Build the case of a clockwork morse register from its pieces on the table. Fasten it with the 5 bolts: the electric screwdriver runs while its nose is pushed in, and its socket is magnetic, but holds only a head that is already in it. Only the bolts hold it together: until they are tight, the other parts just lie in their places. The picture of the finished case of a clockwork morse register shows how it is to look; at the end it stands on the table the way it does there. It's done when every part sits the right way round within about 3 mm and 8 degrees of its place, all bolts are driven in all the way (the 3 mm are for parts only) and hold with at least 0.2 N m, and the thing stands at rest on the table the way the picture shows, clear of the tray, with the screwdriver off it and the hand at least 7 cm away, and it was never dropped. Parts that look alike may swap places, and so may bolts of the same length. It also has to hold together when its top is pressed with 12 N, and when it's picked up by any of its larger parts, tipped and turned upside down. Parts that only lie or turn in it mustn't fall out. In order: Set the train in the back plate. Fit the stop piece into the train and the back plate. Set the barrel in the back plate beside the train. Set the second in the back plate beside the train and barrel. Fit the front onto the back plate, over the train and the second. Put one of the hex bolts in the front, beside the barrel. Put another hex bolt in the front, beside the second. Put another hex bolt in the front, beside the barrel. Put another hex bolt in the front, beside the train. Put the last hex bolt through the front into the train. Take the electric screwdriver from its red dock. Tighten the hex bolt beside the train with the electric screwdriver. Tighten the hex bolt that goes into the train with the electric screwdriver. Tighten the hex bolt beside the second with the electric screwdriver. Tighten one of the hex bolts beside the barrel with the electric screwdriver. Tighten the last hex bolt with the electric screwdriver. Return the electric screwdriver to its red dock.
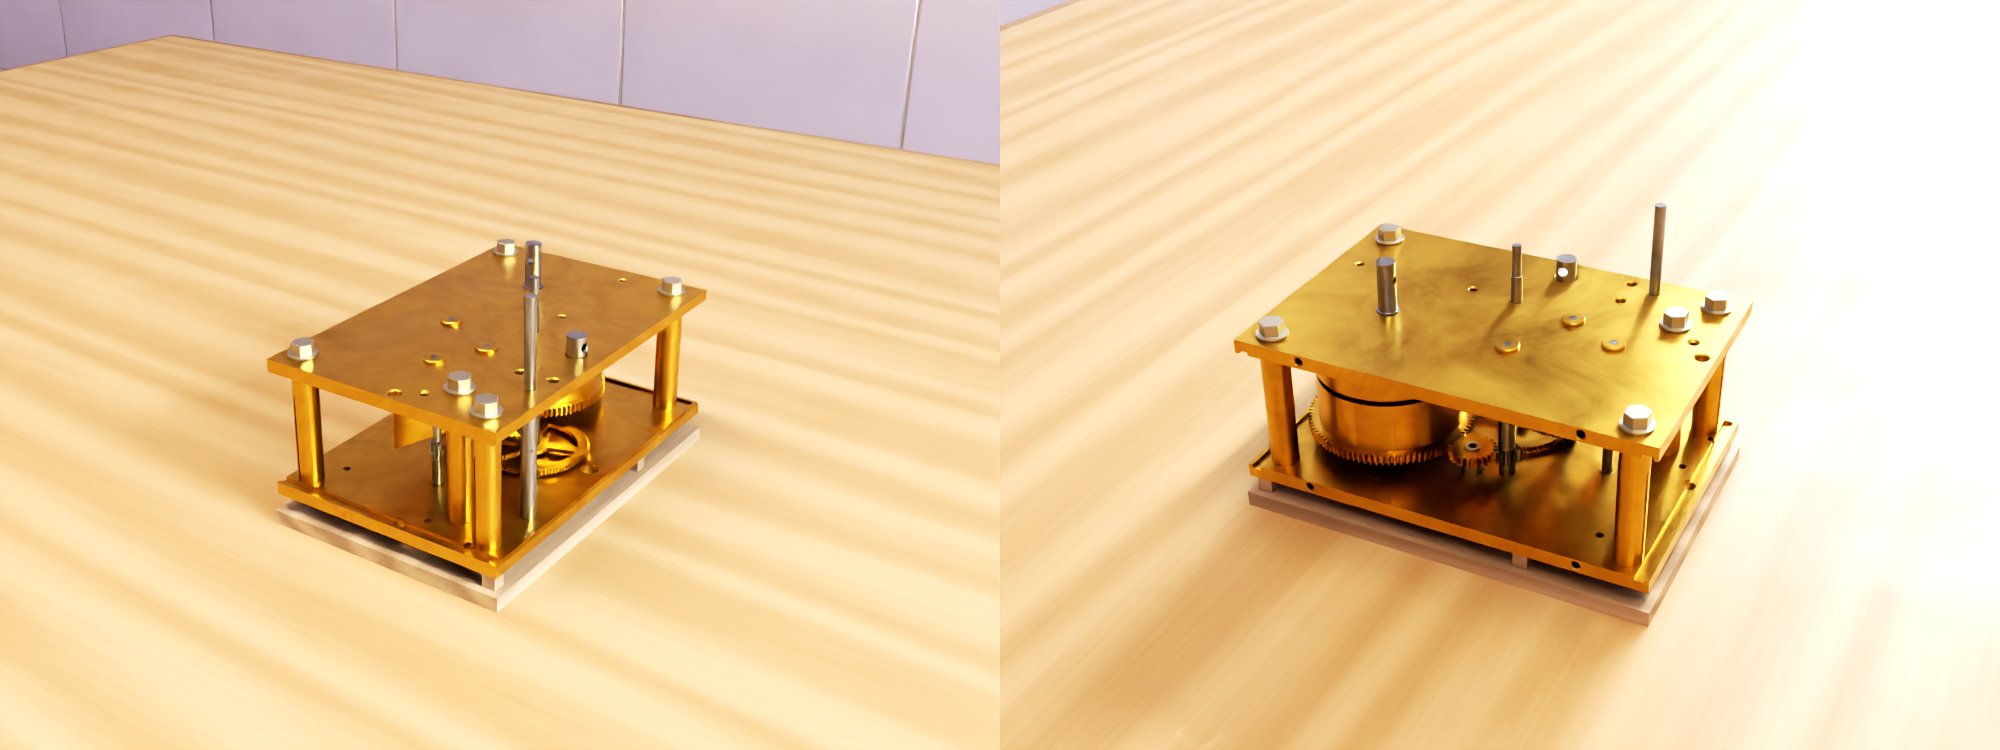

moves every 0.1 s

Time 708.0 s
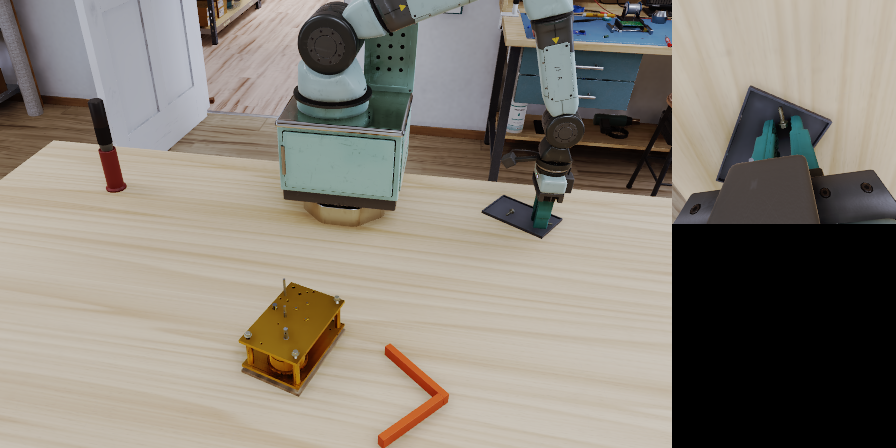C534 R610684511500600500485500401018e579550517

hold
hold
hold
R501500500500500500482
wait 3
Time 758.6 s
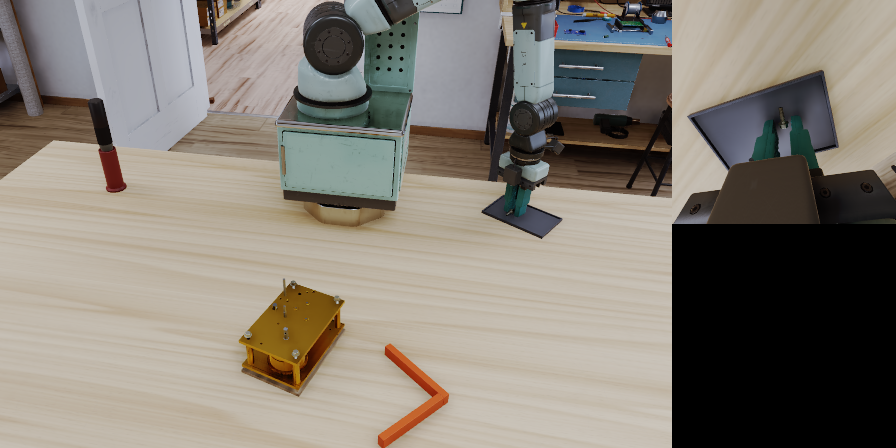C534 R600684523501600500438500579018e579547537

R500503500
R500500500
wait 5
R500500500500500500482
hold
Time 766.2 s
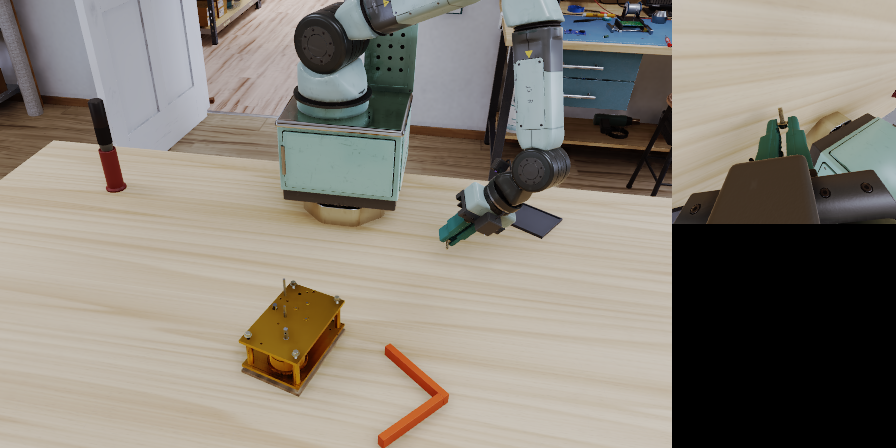C534 R549665471445578529417448483011e567548491

R455491469518484507500
R455493471519485506500
R455493472520486505500
R454493473521487506500
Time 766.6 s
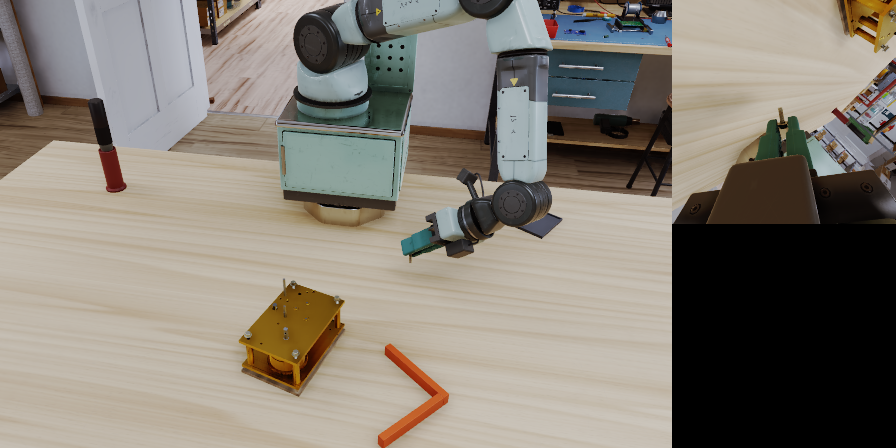C534 R529662458431563536429451449011e560554478

R454493474521488506500
R454492475521488505500
R452491475523489504500
R452492477523490504500
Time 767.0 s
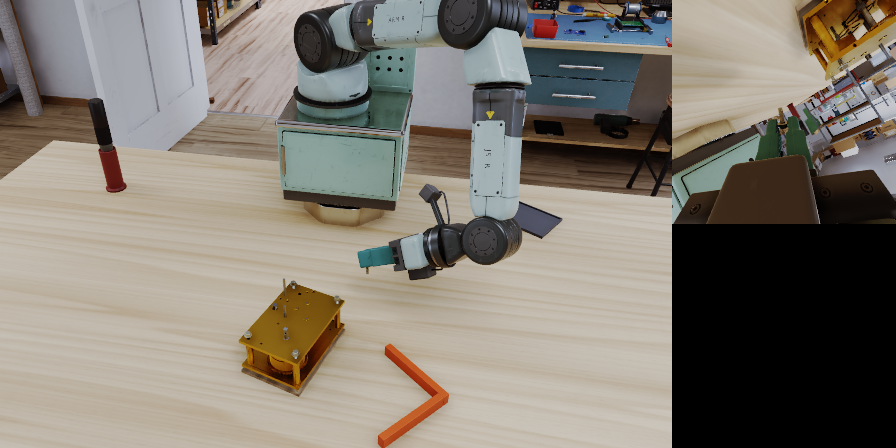C534 R508658447420544541443468424011e551563466

R451492478524492504500
R453492479524493504500
R458497482521494504500
R466504487516495503500
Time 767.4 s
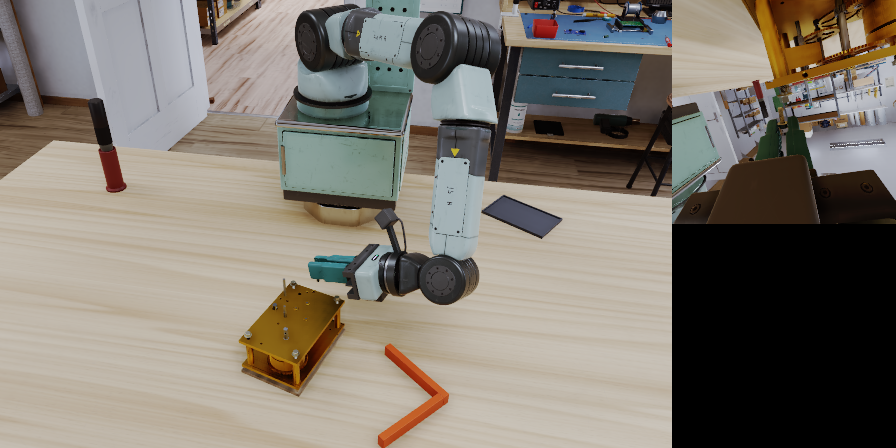C534 R488655437414524544453495412011e541573456

R480508493510497502500
R492510497
R499508499
hold
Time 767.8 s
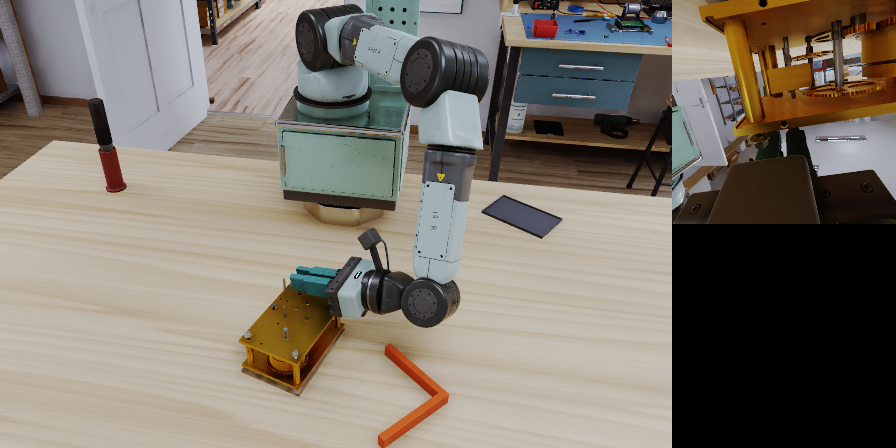C534 R482659435412518544455502411011e539580454

R500501500
hold
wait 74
R500501500
R500502499
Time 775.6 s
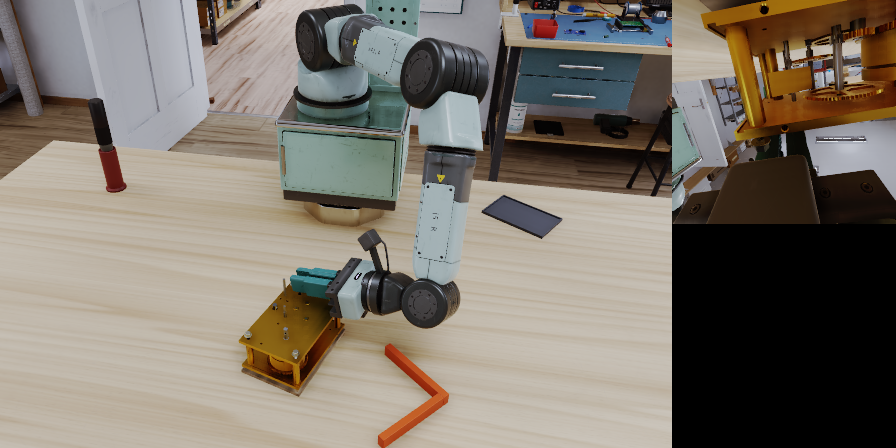C534 R482659435412519544455502411011e539580454

hold
R500501500
R500502500
R500502500
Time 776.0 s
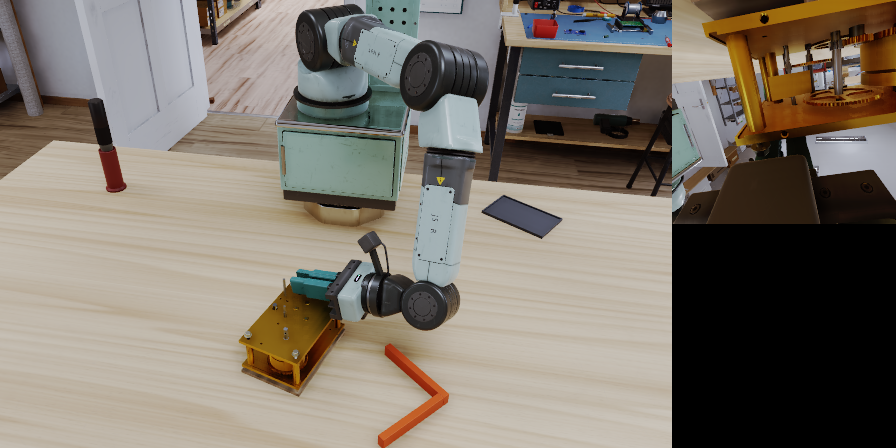C534 R482660435412519544455502411011e538581454

R500502500
R500503500
R500504500
R500500500
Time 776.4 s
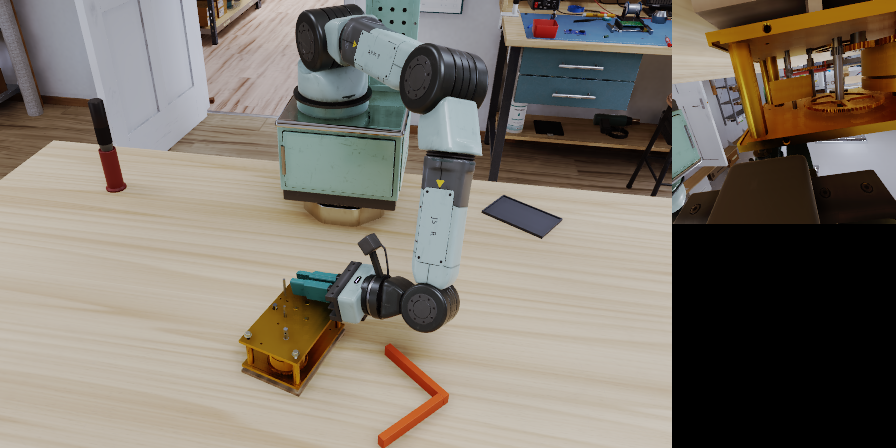C534 R482661435412519544455502411011e538582454

hold
hold
hold
hold
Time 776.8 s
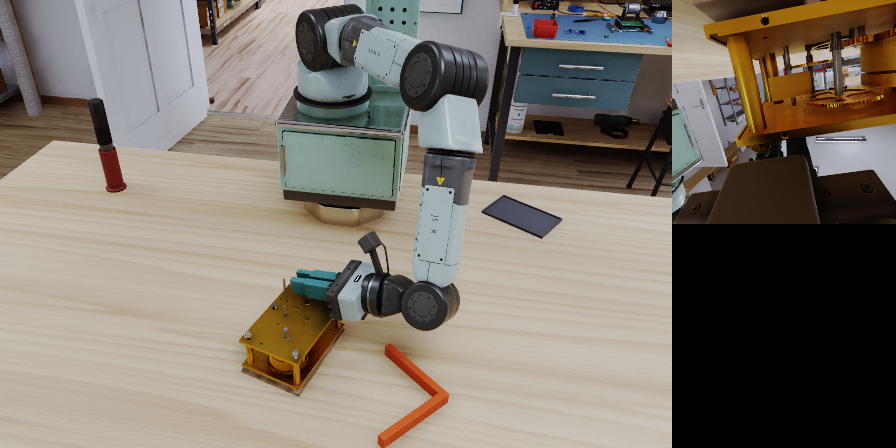C534 R482660435412519544455502411011e538581454

hold
hold
hold
hold
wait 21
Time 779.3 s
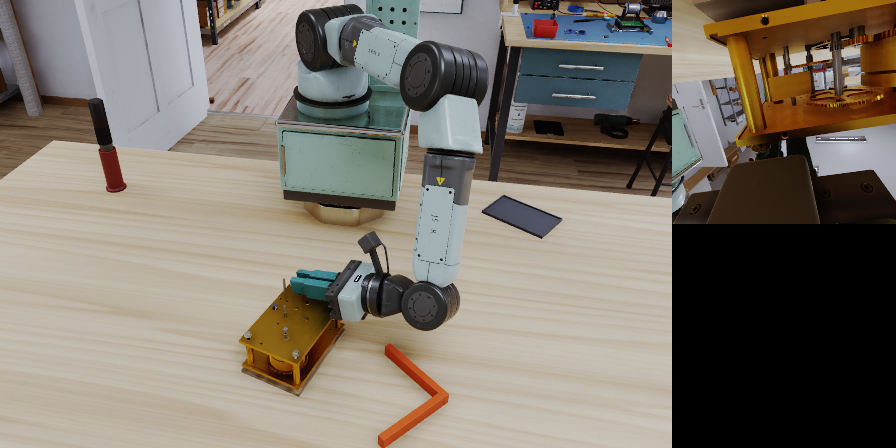C534 R482660435412519544455502411011e538581454

hold
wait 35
R500499500
hold
R499500501
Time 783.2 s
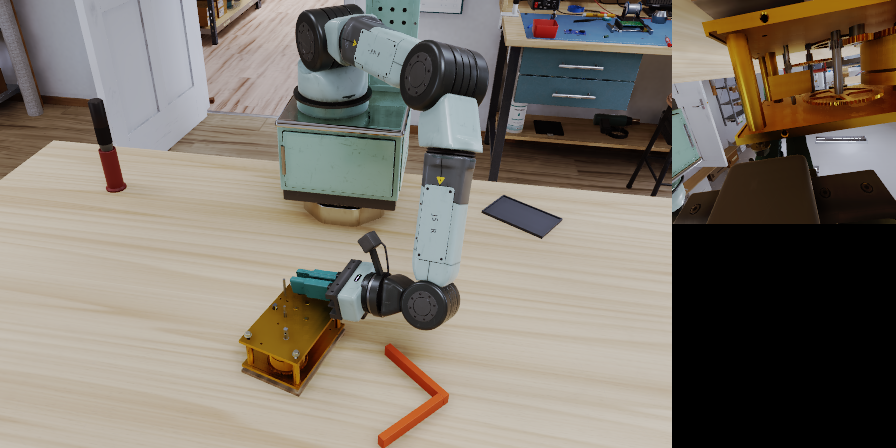C534 R482660435412519544455502411011e538581454

hold
R500501500
R500502500
R500502500
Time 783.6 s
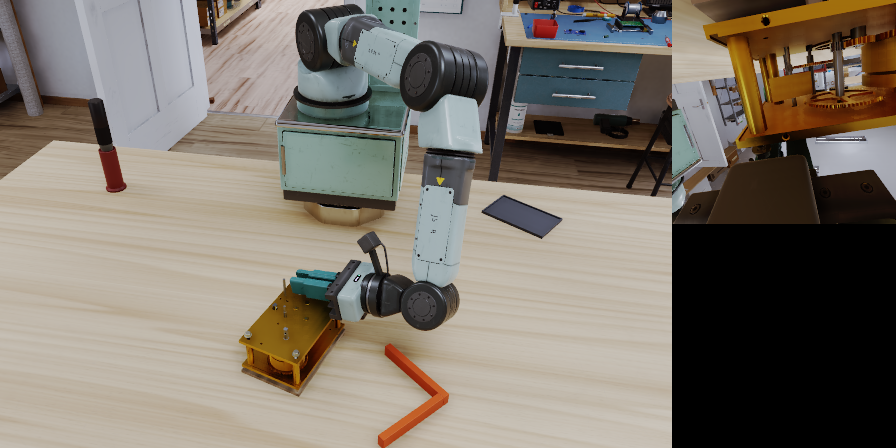C534 R482660435412519544455502411011e538581454

R500503500
R500503500
R500502500
R499502500
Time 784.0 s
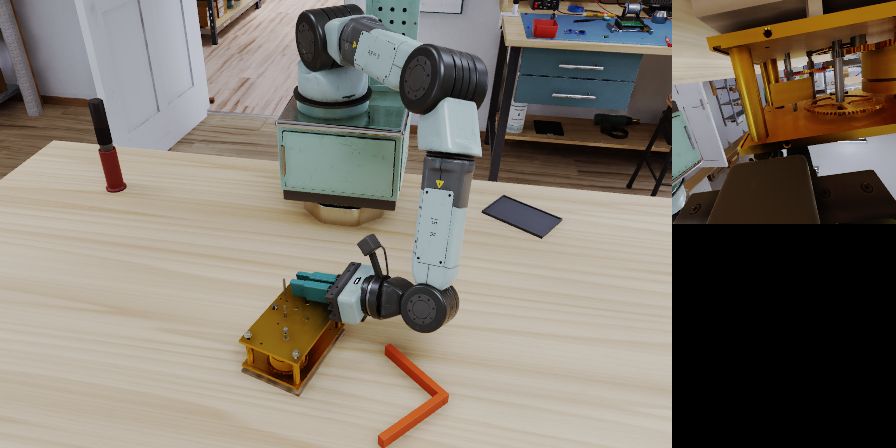C534 R482661435412519544455502411011e538582453

R499503500
R500503500
R500503500
hold
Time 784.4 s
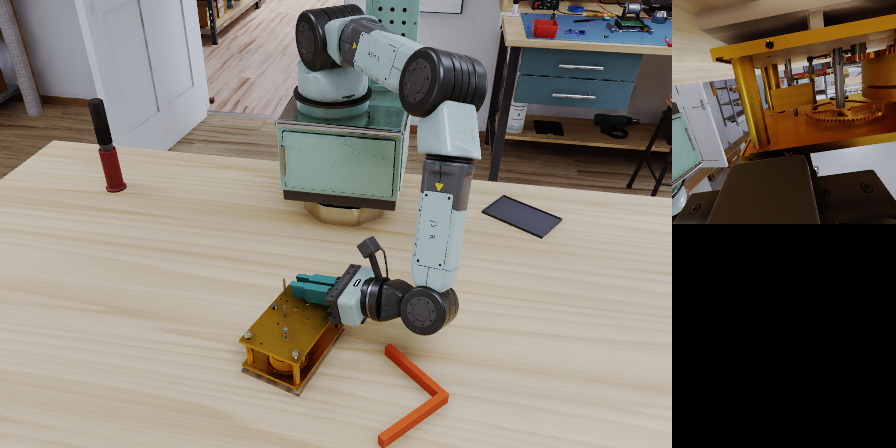C534 R482663435412519544455502411011e538583453

hold
hold
hold
hold
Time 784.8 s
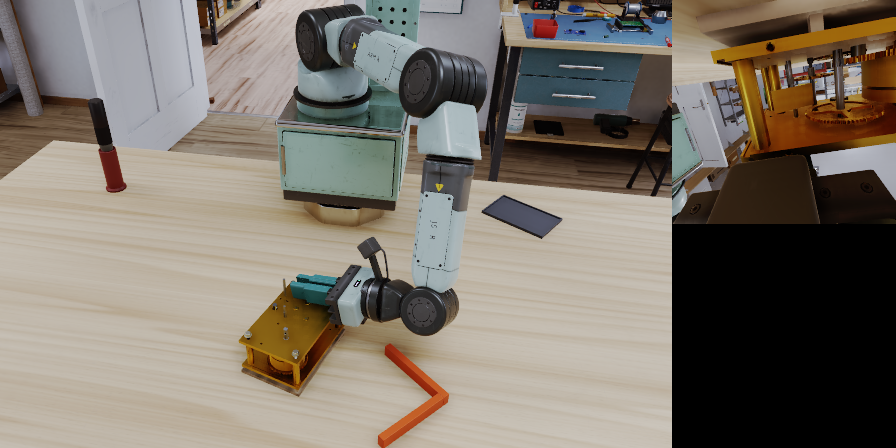C534 R482663435412519544455502411011e538583453

hold
hold
hold
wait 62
R499500501500500500514
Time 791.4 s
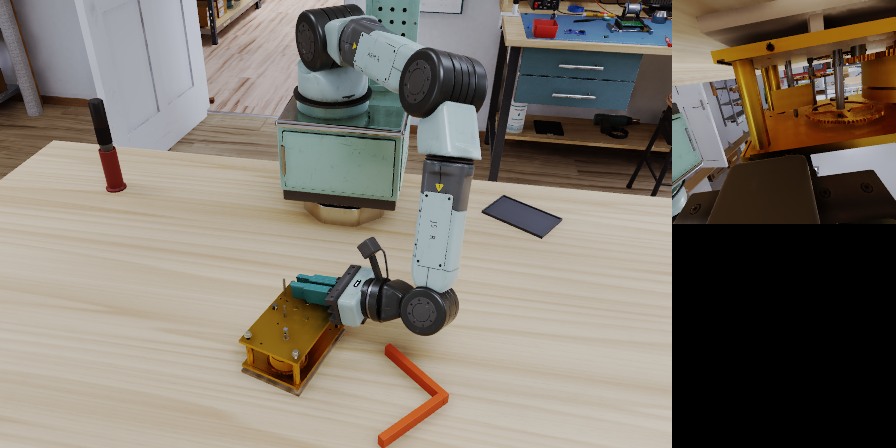C534 R482663435412519544455502411011e538583453

R499500501500500500505
hold
hold
hold
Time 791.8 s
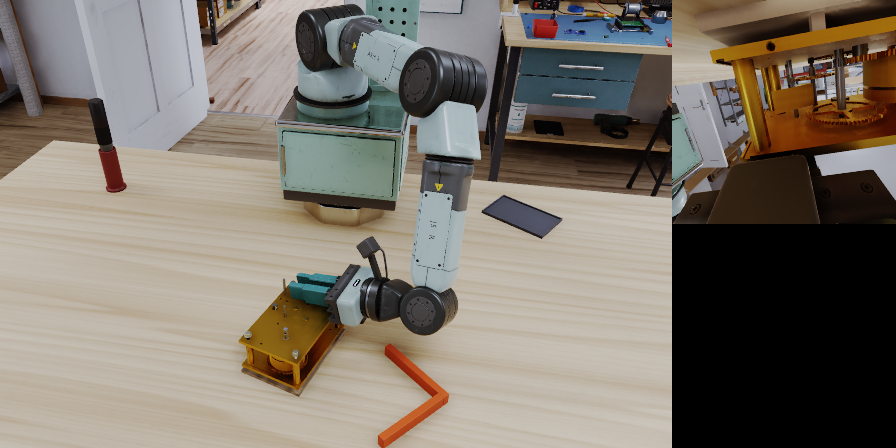C534 R482663435412519544455502411016e538583453

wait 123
R501495500
R500489500
R497477500501501499500
R492467501501503497500
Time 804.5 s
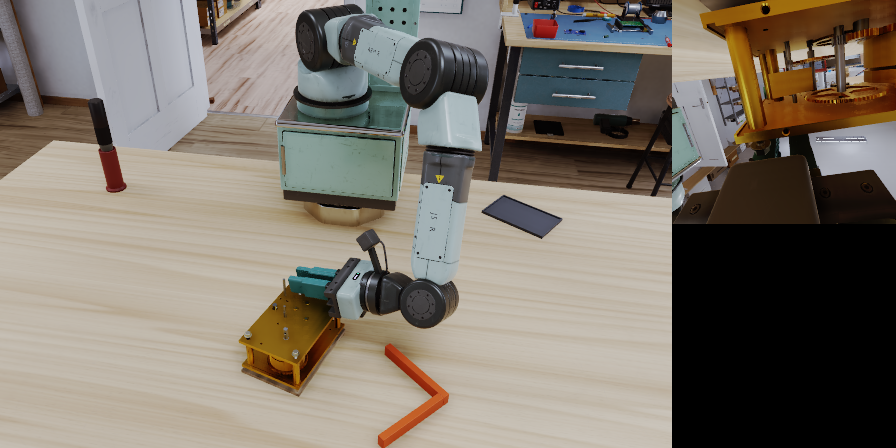C534 R482658435413519545455502411016e538578454

R480468505501508493500
R468476508502513489500
R460484511502515486500
R457489514501516485500
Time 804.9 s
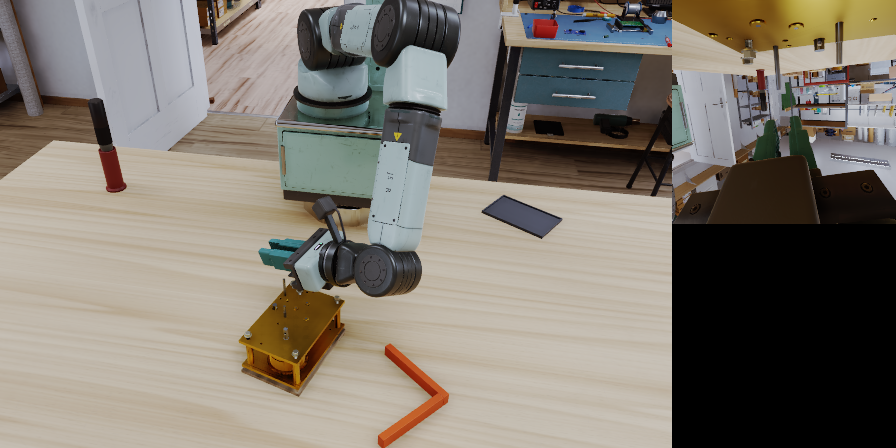C534 R469646439425531559442513420016e524563452

R455492517500517484500
R456494517498516484511
R457494518496516484500
R457493520495516484500
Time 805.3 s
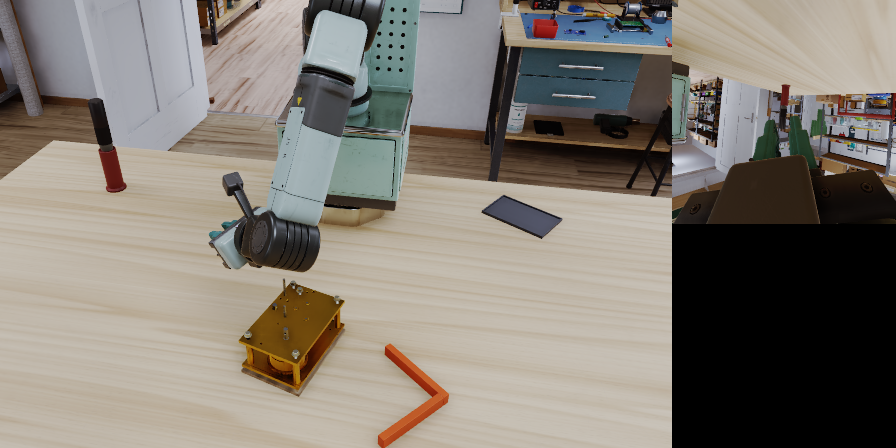C534 R449643447452548574428527436021e499553451

R459492521493514485500
R458491523492514486500
R460492523491514488500
R458492525490514489500
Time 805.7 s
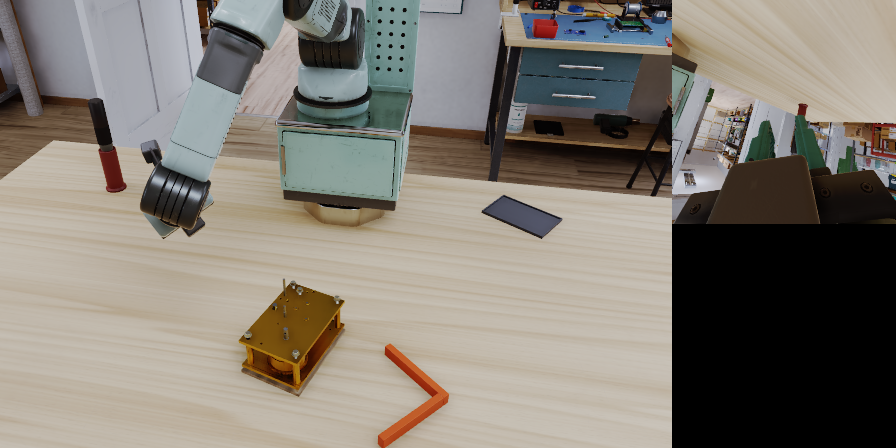C534 R431640456481564574422536449027e477544459

R461492527489512490500
R463493528489512491510
R464493530488512492500
R464493531488511494500
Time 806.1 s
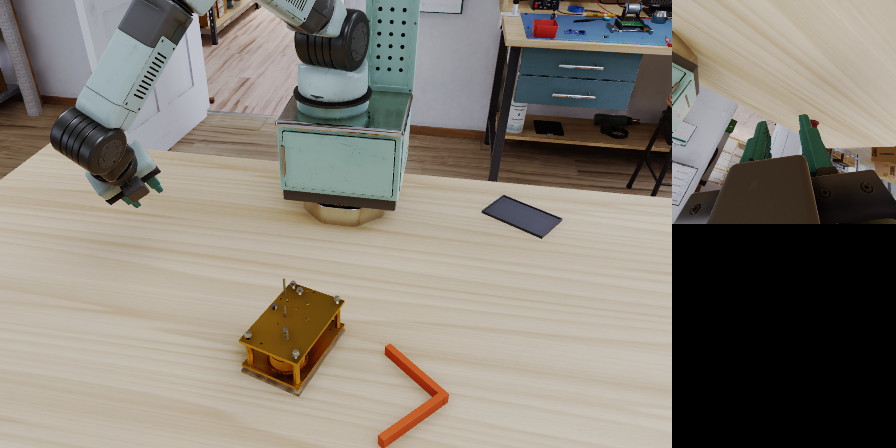C534 R414637469504577563419540457037e458537471

R465493533488510496500e473488530
R466493534488510497500
R468492534488510498500
R468492536488510499500
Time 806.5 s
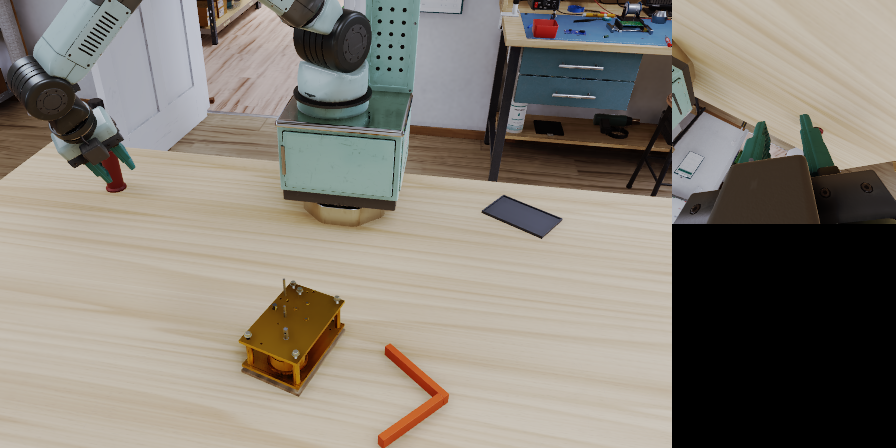C534 R399633484518587546414537463037e447532485

R470493536488509501500
R470493538489508502509
R470492541490508503500
R473493540490508503500
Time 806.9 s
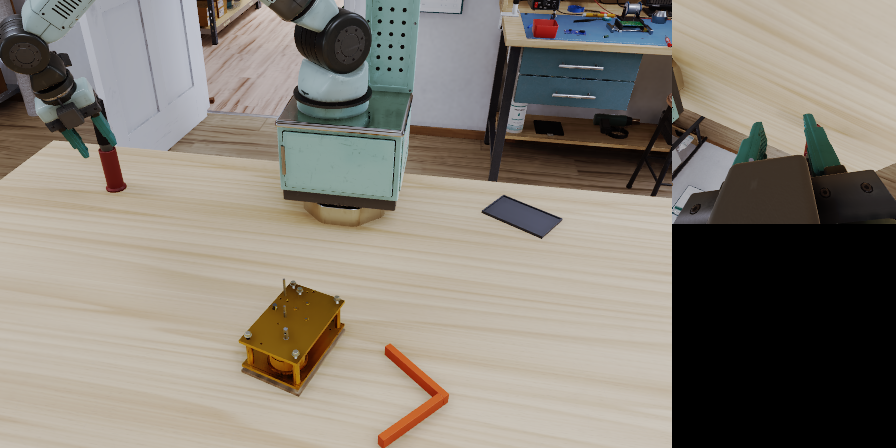C534 R385630501521594528409529470046e439529501

R476494541491508504500
R478494544492508505500
R480493544492508506500
R482492545493508507508
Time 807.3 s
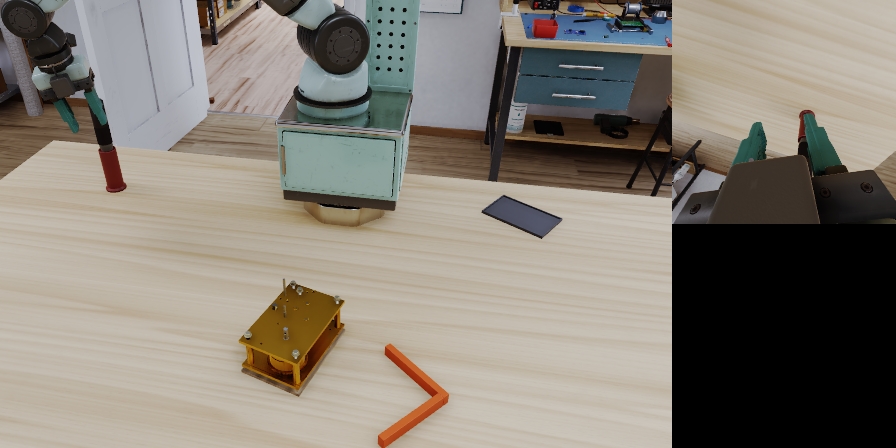C534 R375627520516598513404519478046e435526515

R484492547494508507500
R485492548495507507500
R488493547496507507500
R491497545496507507500
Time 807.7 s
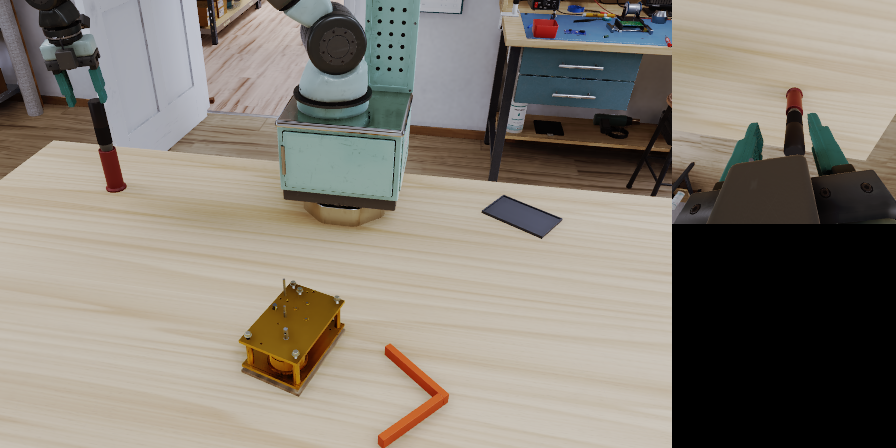C534 R369624541507600503401507488054e434523528

R494507535497505506500
R496517523499503504500
R498526512e489511503
R499531504
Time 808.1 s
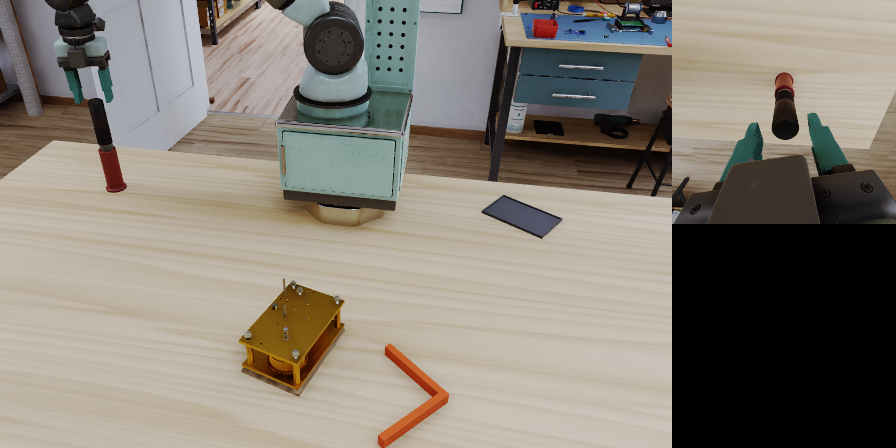C534 R367631552501600500400501493054e432526535

R500532500
R501529501
R501521501
R500512500
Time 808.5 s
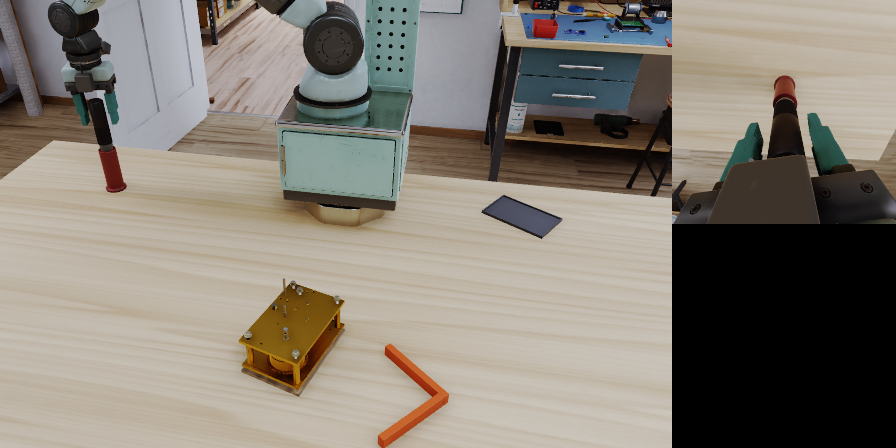C534 R367642553501600500400501493054e427531535

hold
R500501500
hold
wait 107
R500502500
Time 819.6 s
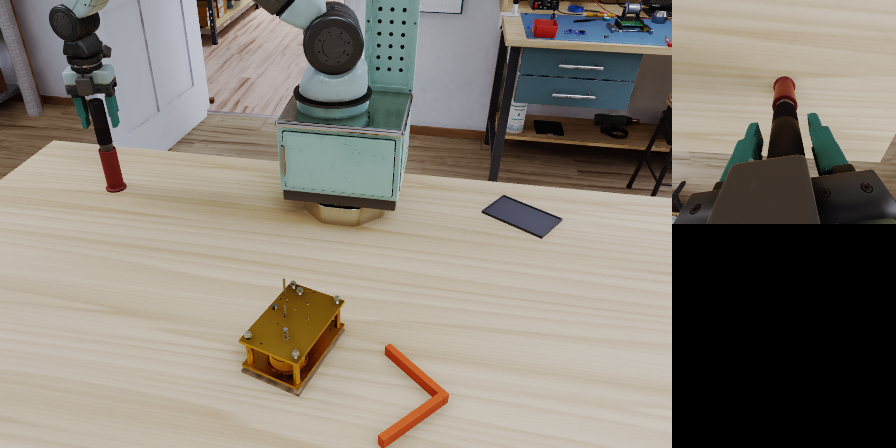C534 R367644553500600501400501493054e426532535

R499505500
R499508500500501500500
R499509501
R500508501
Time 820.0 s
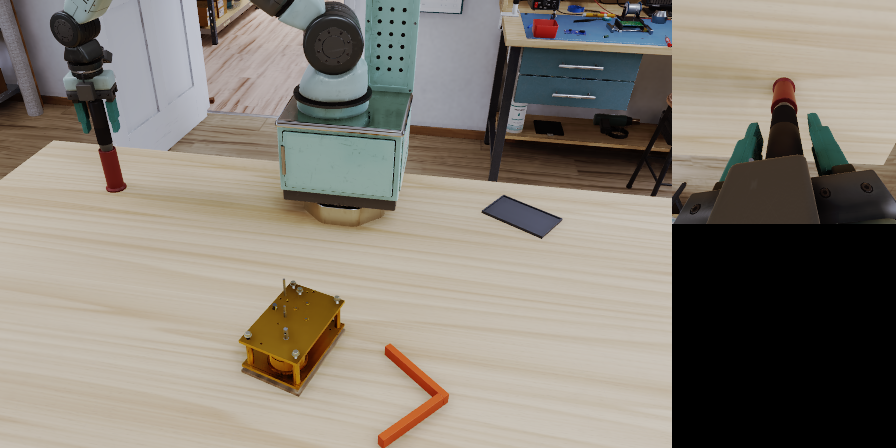C534 R367647553501600501400501494054e425534535

R500505500
hold
hold
R500500500500500500460
R500500500500500500460
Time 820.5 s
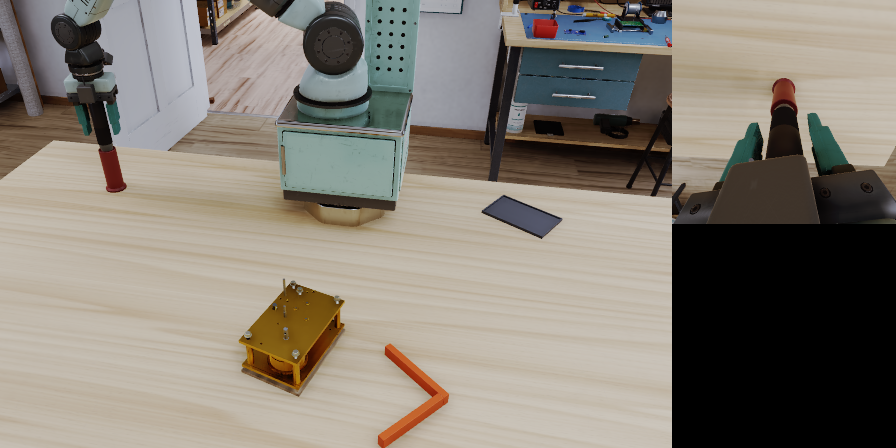C534 R367648553500600500400500494054e424534536

R500500500500500500460
R500500500500500500460
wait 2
R500499500
R500496500
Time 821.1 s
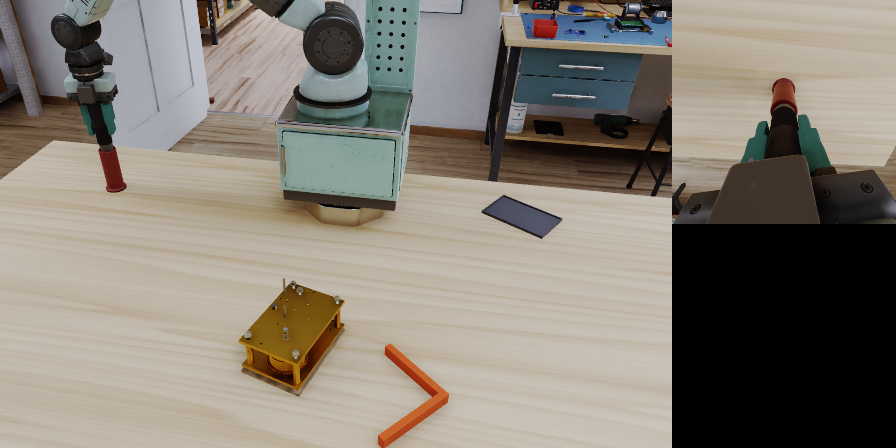C534 R367648553500600500400500494033e424534536

R500490500
R499478500
R498466500
R499461500
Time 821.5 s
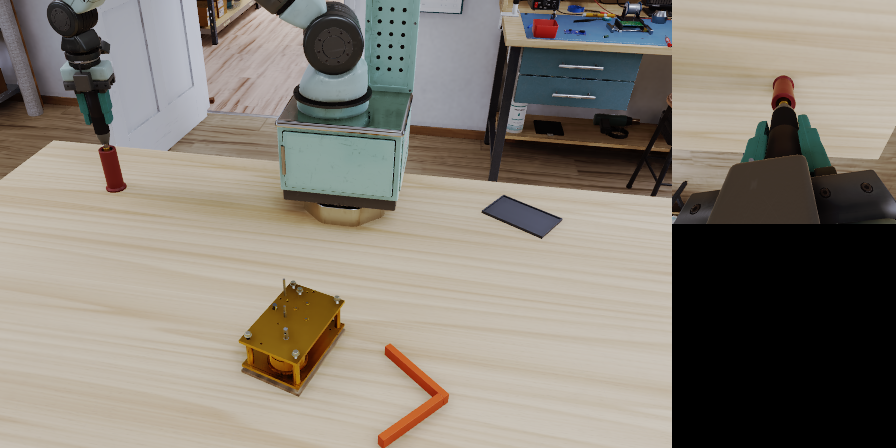C534 R366640553500600500400500494033e428530535

R500459500
R500461499
R500466499
R500477500
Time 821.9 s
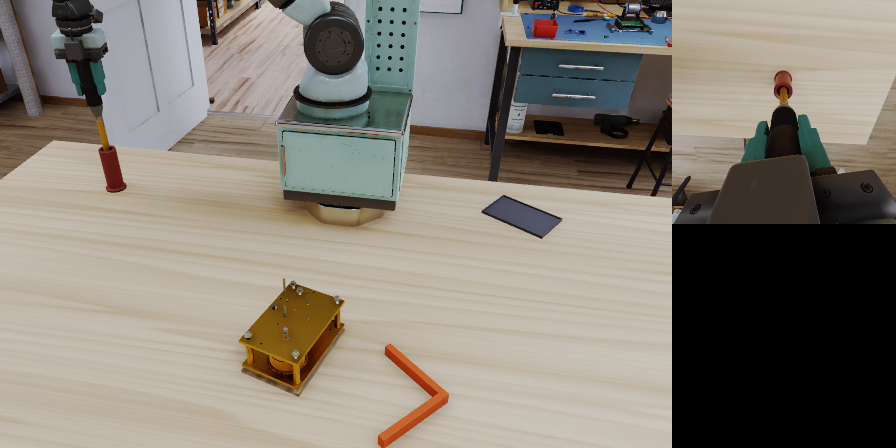C534 R366623552500600501400500494033e434523535

R500489500
R500495500
hold
hold
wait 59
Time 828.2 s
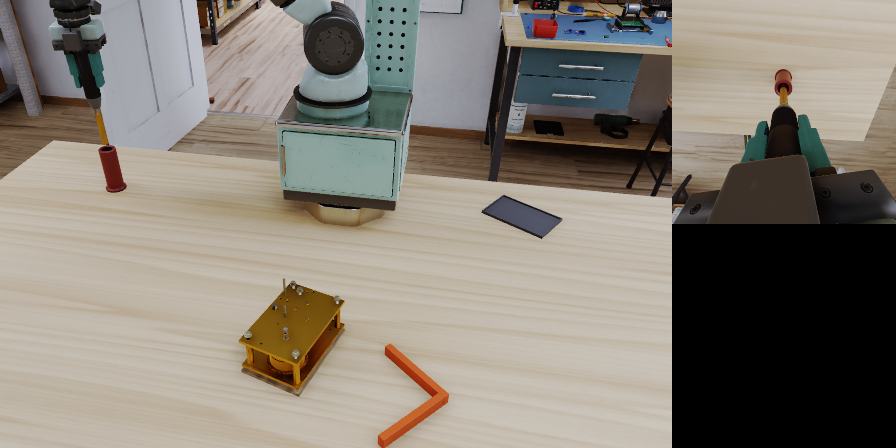C534 R367620552500600501400500494033e436522535

R501499498
R503499496
R509499488
R518499476
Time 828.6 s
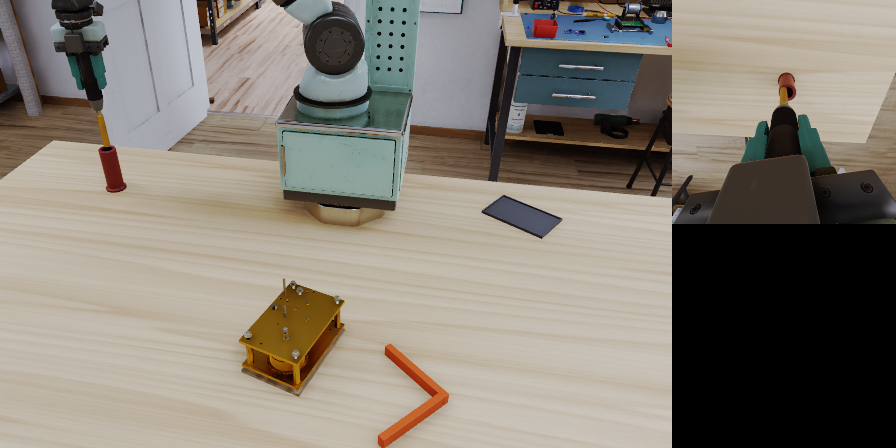C534 R370620548500600501400500494033e437521533

R525498466
R529499461
R530499459
R530498461
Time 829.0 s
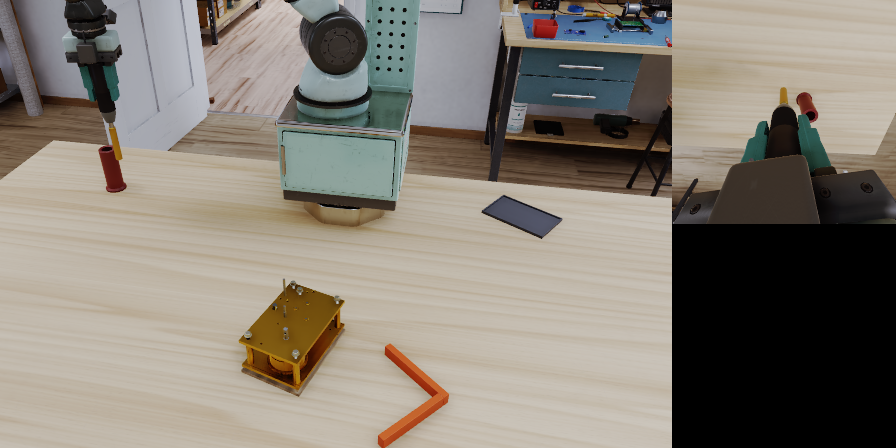C534 R382620531500600501400500494033e446514527

R531498461
R532499462
R533500462
R534501462
